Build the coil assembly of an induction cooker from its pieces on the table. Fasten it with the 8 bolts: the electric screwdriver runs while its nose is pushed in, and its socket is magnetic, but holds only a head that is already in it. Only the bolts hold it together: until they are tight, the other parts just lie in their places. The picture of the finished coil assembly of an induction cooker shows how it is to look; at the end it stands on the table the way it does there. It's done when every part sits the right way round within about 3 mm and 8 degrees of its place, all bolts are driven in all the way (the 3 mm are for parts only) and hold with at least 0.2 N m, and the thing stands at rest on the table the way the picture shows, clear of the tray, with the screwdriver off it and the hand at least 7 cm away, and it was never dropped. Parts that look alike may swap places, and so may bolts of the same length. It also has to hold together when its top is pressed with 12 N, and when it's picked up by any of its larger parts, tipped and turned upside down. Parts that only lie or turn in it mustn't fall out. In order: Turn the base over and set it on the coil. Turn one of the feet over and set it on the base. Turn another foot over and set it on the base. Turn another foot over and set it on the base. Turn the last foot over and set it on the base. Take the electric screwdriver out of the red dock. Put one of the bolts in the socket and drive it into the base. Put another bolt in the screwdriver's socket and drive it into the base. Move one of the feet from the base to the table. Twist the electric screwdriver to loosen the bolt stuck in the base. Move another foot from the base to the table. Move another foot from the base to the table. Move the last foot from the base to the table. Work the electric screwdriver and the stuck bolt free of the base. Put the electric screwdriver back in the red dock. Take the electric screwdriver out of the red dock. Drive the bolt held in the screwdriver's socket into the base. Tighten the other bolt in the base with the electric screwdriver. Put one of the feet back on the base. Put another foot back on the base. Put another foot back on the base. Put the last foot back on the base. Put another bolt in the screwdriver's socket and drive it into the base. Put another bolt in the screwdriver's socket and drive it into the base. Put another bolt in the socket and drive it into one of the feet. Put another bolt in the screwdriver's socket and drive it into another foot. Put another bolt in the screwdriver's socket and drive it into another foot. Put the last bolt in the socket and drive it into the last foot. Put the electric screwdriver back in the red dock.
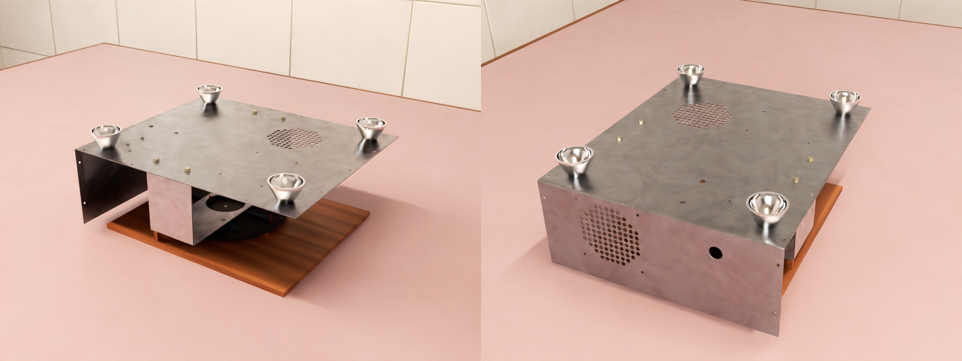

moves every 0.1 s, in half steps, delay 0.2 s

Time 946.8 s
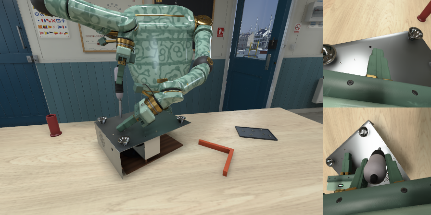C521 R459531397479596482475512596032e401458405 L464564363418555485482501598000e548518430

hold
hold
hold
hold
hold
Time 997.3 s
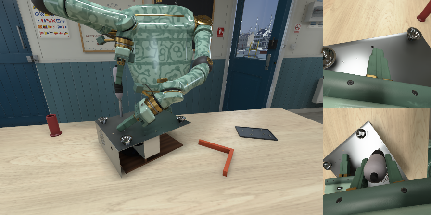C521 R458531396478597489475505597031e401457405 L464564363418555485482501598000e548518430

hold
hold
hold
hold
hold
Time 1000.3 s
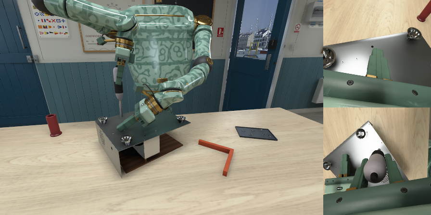C521 R459531396478597489475505597031e401458405 L464564363418555485482501598000e548518430

hold
hold
hold
hold
hold
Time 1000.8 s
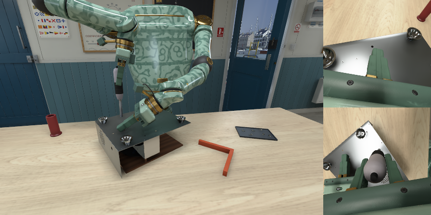C521 R459532396477597489475505597031e402458405 L464564364418555485482501598000e548518430

hold
R499504498
R501500497
R501500497
R501500497
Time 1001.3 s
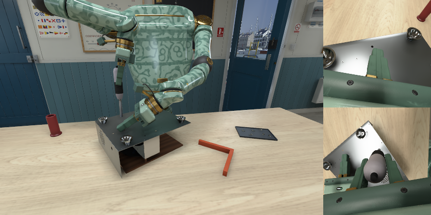C521 R459531397478597489475506597031e402458405 L464564364418555485482501598000e548518430

R499500498
R499500498
hold
R501498497
hold
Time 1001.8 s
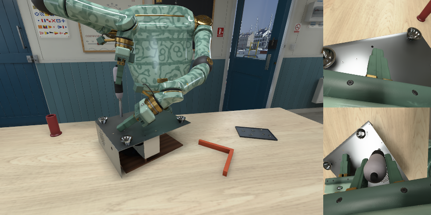C521 R458531396478597489475505597031e401457405 L464564363418555485482501598000e548518430

hold
hold
hold
hold
hold
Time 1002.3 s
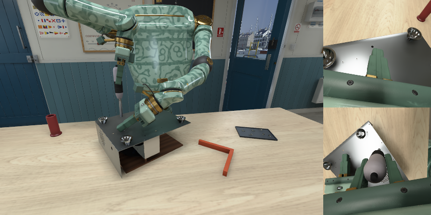C521 R458531396478597489475505597031e401457405 L464564363418555485482501598000e548518430

hold
hold
hold
hold
R501500497
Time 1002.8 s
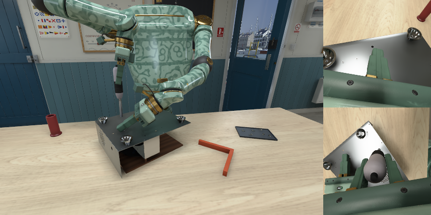C521 R458531396478597489475505597031e401457405 L464564363418555485482501598000e548518430

R501504497
R501506497
R501508497
R501510497
R501512497
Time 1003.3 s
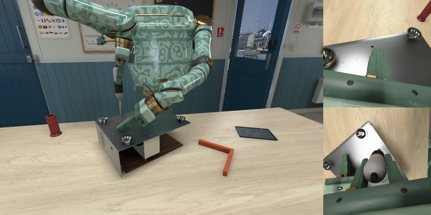C521 R459531396478597489475505597031e401458405 L464564363418555485482501598000e548518430

hold
hold
R500508496
hold
hold
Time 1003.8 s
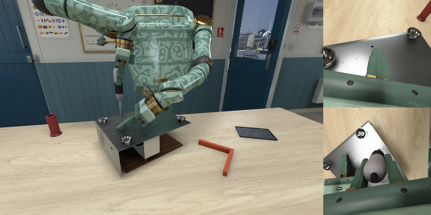C521 R459532396478597489476505597031e402458405 L464564364418555485482501598000e548518430

hold
R501506497
R501502497
R501500497
R499500498
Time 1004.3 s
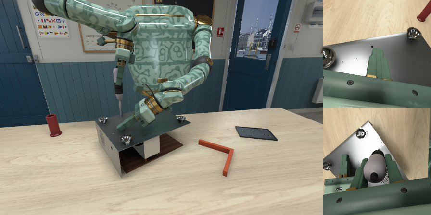C521 R459531396478597489475505597031e402458405 L464564364418555485482501598000e548518430

R499500498
R501500497
R501498497
hold
hold
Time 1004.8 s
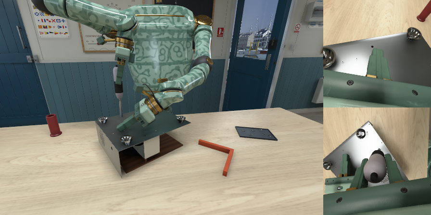C521 R459531396478597489475505597031e401457405 L464564363418555485482501598000e548518430

hold
hold
hold
hold
hold
